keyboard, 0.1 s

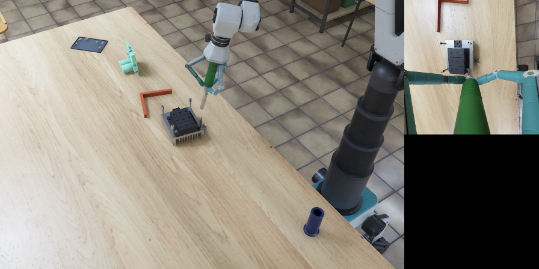R 28 960 1132, -19 98 -5, 97 18 -14, 22, tips 0 -19 165, 12 8 165, -17 7 165. Base. Camera 1141, 1 72 69, 100 -1 0

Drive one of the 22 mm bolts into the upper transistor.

> d8 f9 w7 k1 q2 j4 x15
